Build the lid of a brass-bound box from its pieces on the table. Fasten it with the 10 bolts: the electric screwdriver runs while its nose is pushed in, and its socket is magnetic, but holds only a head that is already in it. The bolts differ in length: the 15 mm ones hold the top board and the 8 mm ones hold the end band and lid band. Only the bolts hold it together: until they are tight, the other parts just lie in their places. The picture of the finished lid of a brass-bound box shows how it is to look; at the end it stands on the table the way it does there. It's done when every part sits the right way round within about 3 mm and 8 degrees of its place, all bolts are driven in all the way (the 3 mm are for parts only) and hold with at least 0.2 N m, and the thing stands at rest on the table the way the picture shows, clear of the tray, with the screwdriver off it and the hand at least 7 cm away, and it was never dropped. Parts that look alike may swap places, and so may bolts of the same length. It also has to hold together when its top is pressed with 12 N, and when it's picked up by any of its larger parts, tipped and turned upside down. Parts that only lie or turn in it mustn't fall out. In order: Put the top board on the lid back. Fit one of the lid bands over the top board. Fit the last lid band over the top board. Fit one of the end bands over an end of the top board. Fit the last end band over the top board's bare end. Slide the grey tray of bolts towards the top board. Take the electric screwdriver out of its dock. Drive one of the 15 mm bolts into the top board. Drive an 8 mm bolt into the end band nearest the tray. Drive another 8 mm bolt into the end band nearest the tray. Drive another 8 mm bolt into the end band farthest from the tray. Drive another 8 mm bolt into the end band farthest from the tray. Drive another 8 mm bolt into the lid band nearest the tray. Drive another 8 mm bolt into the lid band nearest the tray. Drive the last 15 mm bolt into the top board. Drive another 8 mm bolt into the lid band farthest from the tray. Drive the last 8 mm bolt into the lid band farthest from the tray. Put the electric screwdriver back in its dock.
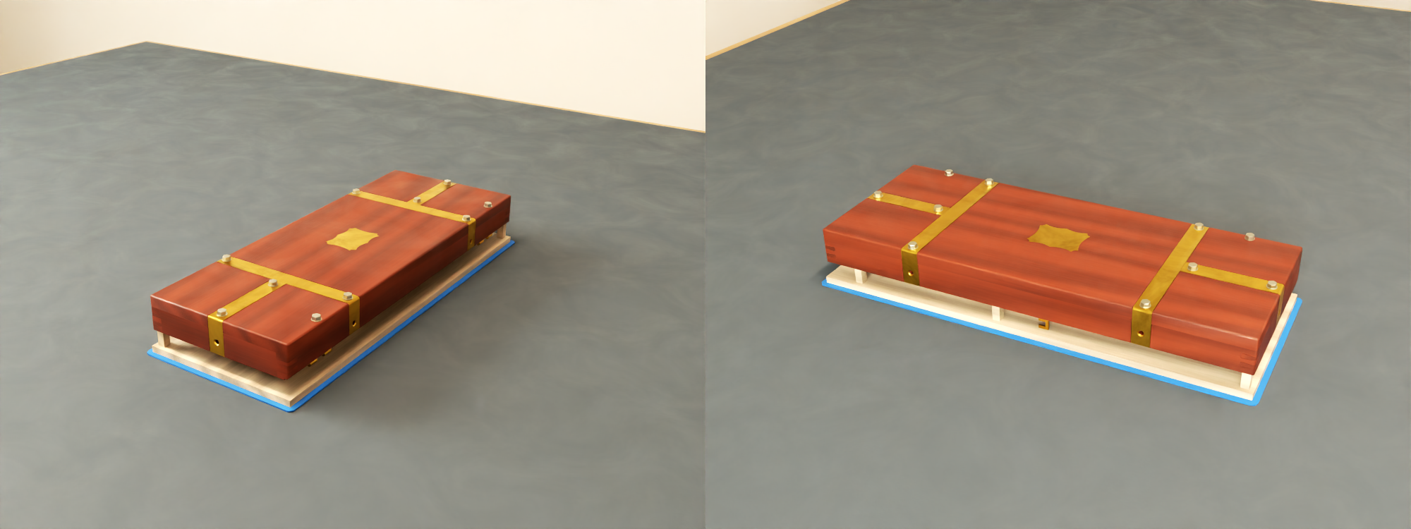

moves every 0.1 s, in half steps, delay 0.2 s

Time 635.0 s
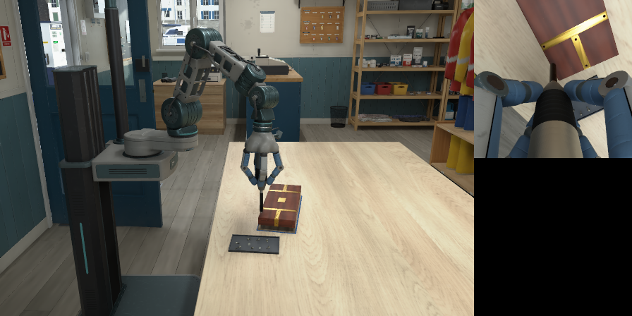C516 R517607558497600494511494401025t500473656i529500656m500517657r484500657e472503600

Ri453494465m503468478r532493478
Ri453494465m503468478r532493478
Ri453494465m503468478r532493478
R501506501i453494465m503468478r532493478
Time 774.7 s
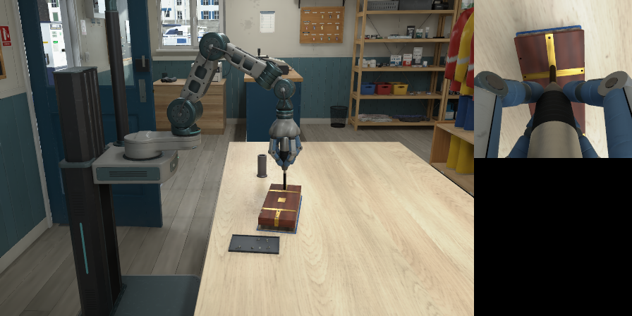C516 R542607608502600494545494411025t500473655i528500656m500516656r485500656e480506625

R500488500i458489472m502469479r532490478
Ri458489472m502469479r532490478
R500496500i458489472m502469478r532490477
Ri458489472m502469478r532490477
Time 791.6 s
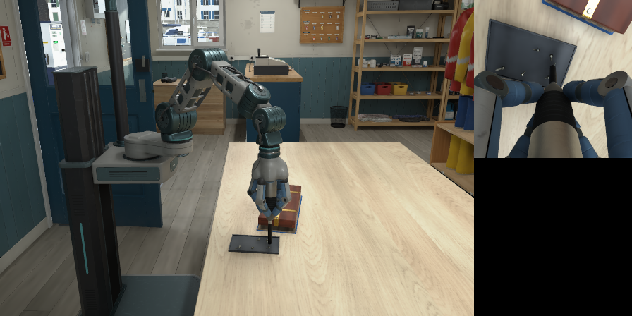C516 R523616524503600494578494437024t500473655i528500656m500516656r485500656e478517575

R502502511501538501500i458489472r533490476
R504502513500536500500i458489473r533490476
R504502513500536500500i458489472r533490476
R502502511500536500500i458489472r533490476
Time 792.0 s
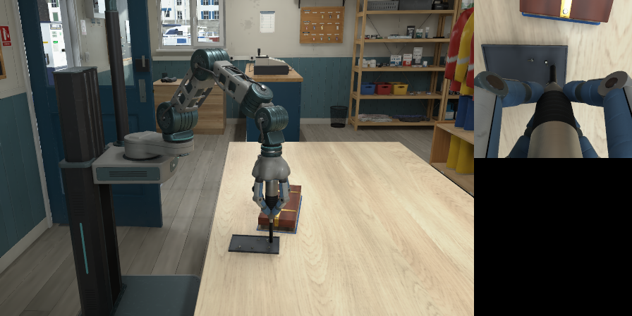C516 R524617527501600494558495419024t500473655i528500656m500516656r485500656e479518577

R504504513500536500500i458489473r533490476
R504502513500538500500i458489473r533490476
R504502513501538499500i458489472r533490476
R505504512501536499500i458489472r533490476
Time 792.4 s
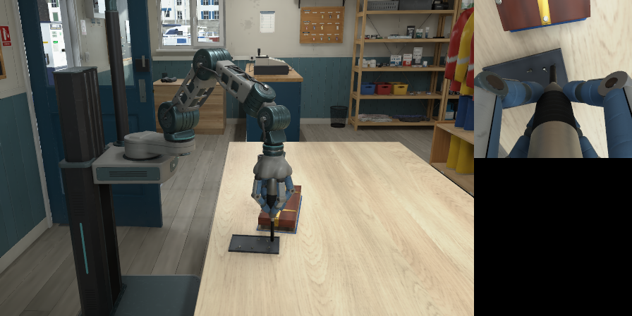C516 R525617529499600494534494406024t500473655i528500656m500516656r485500656e481518579

R505502512501534501500i458489472r533490476
R507500513501530501500i458489473r533490476
R505500514500520500500i458489473r533490476
R504502513i458489473r533490476
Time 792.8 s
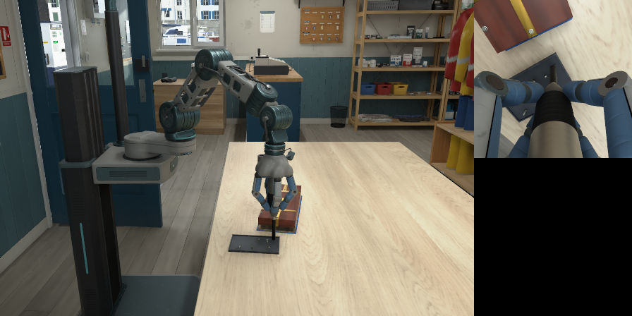C516 R526617531498600494509495401024t500473655i528500656m500516656r485500656e482518581

R500502511i458489473r533490476
R498500510i458489473r533490476
Ri458489473r533490476
R499498501i458489473r533490476
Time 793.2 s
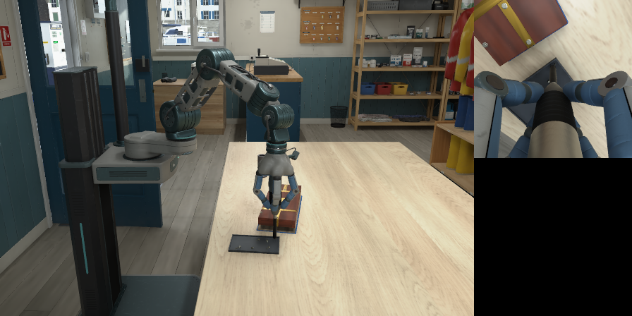C516 R526616534498600494503494400024t500473655i528500656m500516656r485500656e482517582

Ri458489473r533490476
R500496500i458489473r533490476
R499488501i458489472r533490476
R500482500i458489472r533490476
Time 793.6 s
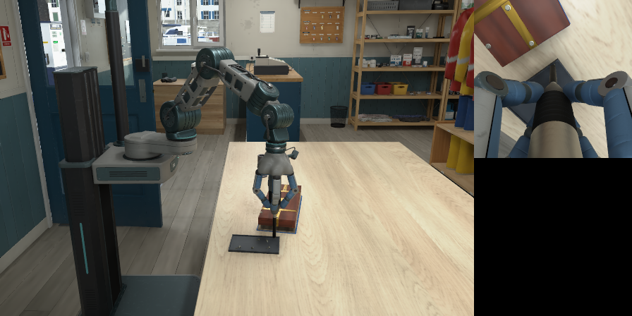C516 R526616534498600494503494400024t500473655i528500656m500516656r485500656e482517582

Ri458489473r533490476
Ri458489473r533490476
Ri458489473r533490476
Ri458489473r533490476
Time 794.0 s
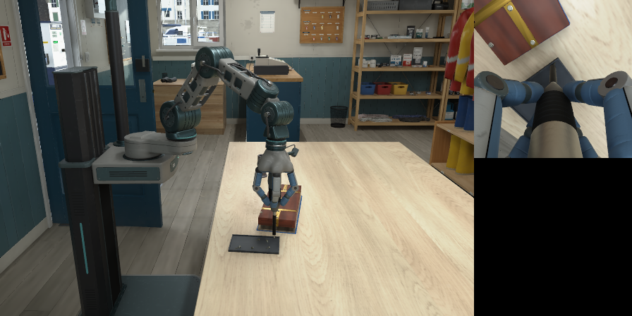C516 R526614534497600494503494400024t500473655i528500656m500516656r485500656e482517583

Ri458489473r533490476
Ri458489473r533490476
Ri458489473r534490476
Ri458489473r534490476
Ri458489473r534490476
R483498497502498487500i458489473r533490476
R458502493505496468500i458489473r533490476
R435506489507496452500i458489473r533490476
R427512489508494444500i458489473r534490476
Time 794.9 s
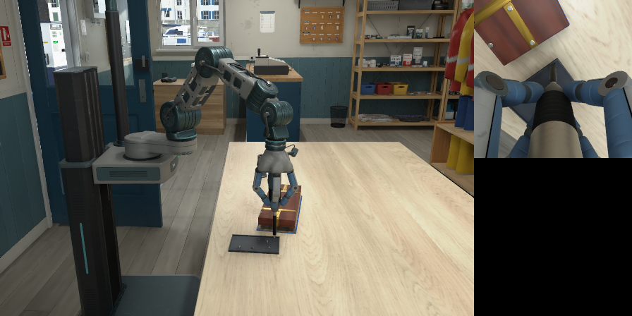C516 R524615534504600495504495400024t500473655i528500656m500516656r485500656e476513582

R428520488509494439500i458489473r534490476
R430528486511494438500i458489473r534490476
R434534485511494438500i458489473r534490476
R440538488508494438500i458489473r534490476
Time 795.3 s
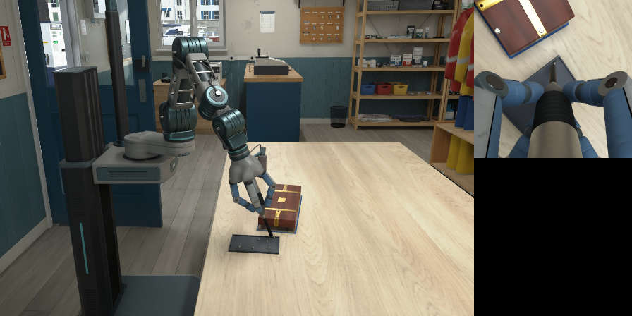C516 R511618531542591502506499400024t500473655i528500656m500516656r485500656e456510571

R444542487508494438500i458489473r534490476
R447548487508494438500i459489473r534490476
R457546489506496445500i459489473r534490476
R472536493504498461500i459489473r534490476
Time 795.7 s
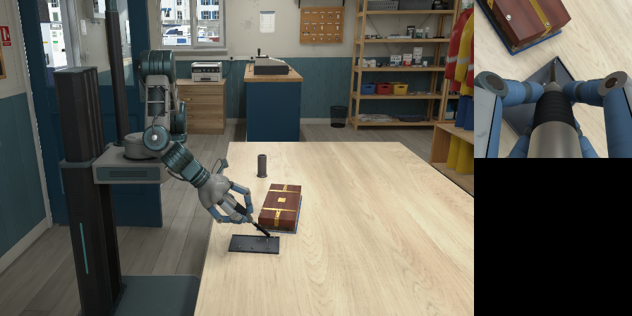C516 R500626529577564509511501401024t500473655i528500656m500516656r485500656e433528543

R486522499502498479500i459489473r534490476
R496510501i459489473r534490476
Ri459489473r534490476
Ri459489473r534490476
